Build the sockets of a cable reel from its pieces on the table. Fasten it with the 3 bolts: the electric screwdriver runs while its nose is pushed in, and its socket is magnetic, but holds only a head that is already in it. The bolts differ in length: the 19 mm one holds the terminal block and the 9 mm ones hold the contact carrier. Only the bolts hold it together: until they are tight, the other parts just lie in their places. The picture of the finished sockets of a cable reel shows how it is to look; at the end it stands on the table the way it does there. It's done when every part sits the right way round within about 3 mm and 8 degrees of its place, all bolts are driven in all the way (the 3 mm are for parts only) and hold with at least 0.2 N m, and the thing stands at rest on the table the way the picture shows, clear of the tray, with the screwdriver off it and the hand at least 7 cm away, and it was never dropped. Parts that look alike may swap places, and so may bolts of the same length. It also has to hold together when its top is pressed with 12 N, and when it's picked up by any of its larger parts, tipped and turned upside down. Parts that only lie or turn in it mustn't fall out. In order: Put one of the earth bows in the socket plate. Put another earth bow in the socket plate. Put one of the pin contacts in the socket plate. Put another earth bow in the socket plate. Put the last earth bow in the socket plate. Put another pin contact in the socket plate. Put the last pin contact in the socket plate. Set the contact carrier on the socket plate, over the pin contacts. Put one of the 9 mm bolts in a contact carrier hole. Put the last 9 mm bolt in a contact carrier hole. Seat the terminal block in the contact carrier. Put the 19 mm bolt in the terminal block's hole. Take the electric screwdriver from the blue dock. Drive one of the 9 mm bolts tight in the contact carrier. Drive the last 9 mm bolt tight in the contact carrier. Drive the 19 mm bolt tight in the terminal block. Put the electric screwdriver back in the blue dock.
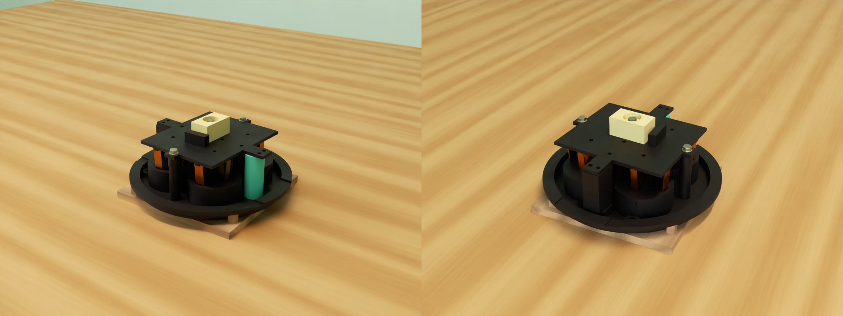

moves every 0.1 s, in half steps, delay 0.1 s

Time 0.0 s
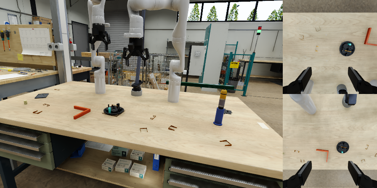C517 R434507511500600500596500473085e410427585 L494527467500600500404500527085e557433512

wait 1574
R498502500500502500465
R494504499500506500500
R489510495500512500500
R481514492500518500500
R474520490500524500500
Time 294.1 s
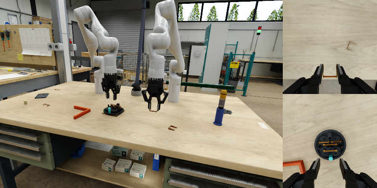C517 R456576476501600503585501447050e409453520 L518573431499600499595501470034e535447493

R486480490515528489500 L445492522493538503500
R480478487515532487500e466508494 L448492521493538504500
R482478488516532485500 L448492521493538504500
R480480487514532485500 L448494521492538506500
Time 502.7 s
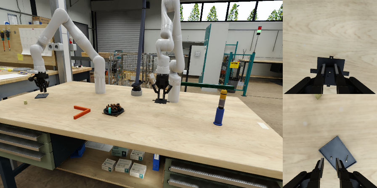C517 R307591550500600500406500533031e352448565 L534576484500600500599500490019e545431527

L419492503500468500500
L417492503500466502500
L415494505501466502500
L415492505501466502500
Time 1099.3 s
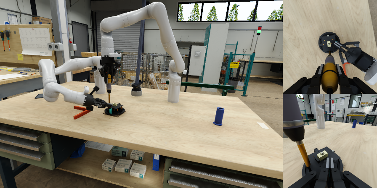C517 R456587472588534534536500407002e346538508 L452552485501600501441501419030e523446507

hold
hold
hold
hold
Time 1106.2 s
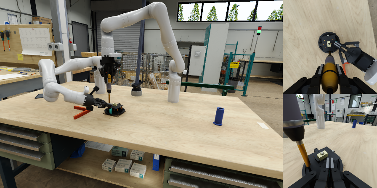C517 R456587472588534534536500407002e346538508 L452552485500600500441500419030e524446505

L500474500
L500454500
L505444495
L526462486
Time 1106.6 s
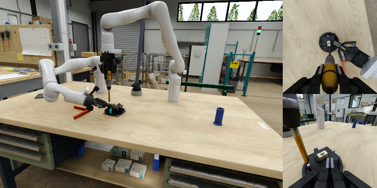C517 R456587472588534534536500407002e346538508 L452545485500600500441500419030e525445506

L545478474
L548490472
L538496480
L526498488
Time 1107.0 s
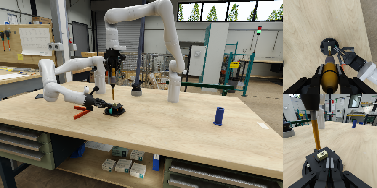C517 R456587472588534534536500407002e346538508 L461542480500600500441500419030e532442506

L514498493
L505498495
hold
L500498500
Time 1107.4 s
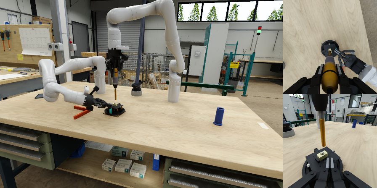C517 R456587472588534534536500407002e346538508 L463542479500600500441500419030e534441506

hold
hold
hold
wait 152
L498504501
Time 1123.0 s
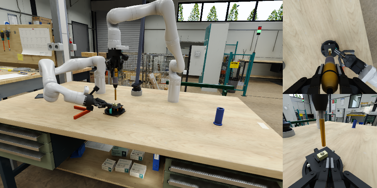C517 R456587472588534534536500407002e346538508 L463542479500600500441500419030e534441506

L493510503
L493516504
L495518505
L497516503
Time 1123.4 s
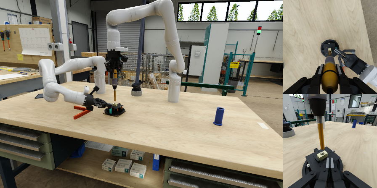C517 R456587472588534534536500407002e346538508 L462544480500600500441500419030e533442506

L498514501
L498510500
L500510500
hold
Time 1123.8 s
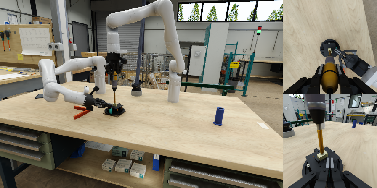C517 R456587472588534534536500407002e346538508 L462547480500600500441500419030e532442505

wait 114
R500508502
hold
hold
hold
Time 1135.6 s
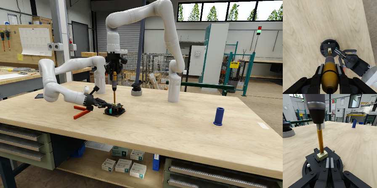C517 R456587472588534534536500407002e346538508 L462547480500600500441500419030e532442505

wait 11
L500508500
L500510500
hold
L502508500
L502510500
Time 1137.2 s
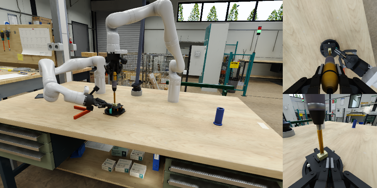C517 R456587472588534534536500407002e345538508 L462547480501600500441500419030e532442505

L502510499
L500510498
L500512500
hold
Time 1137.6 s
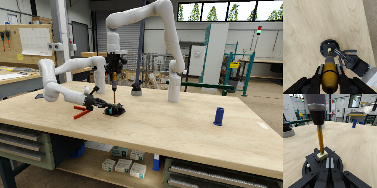C517 R456587472588534534536500407002e345538508 L462547480500600500441501419030e532442505

hold
L502510500
hold
hold
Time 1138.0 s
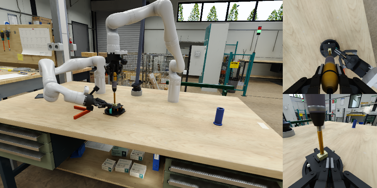C517 R456587472588534534536500407002e345538508 L462548480500600500441500419030e532443505

L500510500
L500512500
hold
hold
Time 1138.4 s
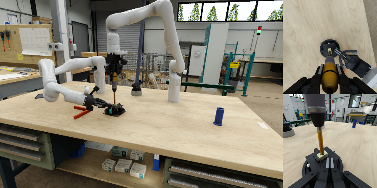C517 R456587472588534534536500407002e345538508 L462548480501600500441500419030e531443505

L502512500
hold
hold
hold
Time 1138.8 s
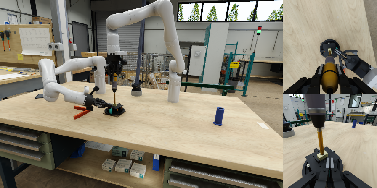C517 R456587472588534534536500407002e345538508 L462549480500600500441500419030e531443505

hold
hold
hold
L500512500
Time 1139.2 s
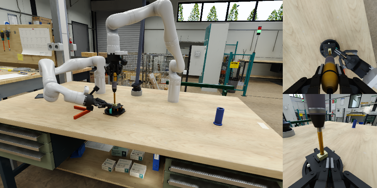C517 R456587472588534534536500407002e345538508 L462549480500600500441500419030e532443505

hold
hold
L502510500
hold
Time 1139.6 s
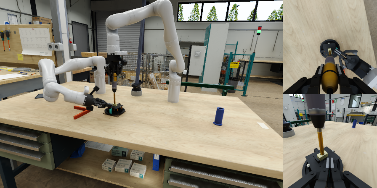C517 R456587472588534534536500407002e345538508 L462549480501600500441501419030e531443505

hold
hold
hold
hold
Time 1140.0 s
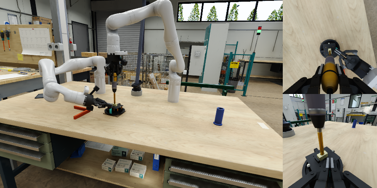C517 R456587472588534534536500407002e345538508 L462549480500600500441500419030e531443505

L502512500
hold
hold
hold
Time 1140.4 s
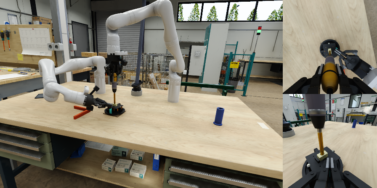C517 R456587472588534534536500407002e345538508 L462549480500600500441500419030e531443505

hold
hold
hold
hold
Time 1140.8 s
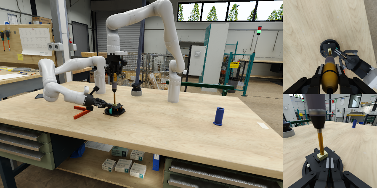C517 R456587472588534534536500407002e345538508 L462549480500600500441500419030e531443505

hold
hold
L500510500
hold
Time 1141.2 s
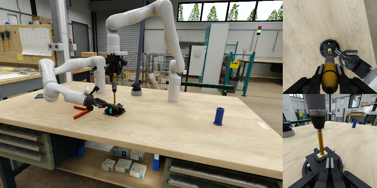C517 R456587472588534534536500407002e345538508 L462549480500600500441500419030e531443505

hold
L502512500
L502510500
hold
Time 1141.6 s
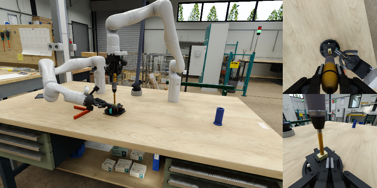C517 R456587472588534534536500407002e345538508 L462549480501600500441501419030e531443504

hold
hold
L502510500
hold
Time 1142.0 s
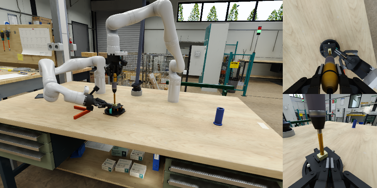C517 R456587472588534534536500407002e345538508 L462549480500600500441500419030e531443505

L502510500
L500510500
hold
hold
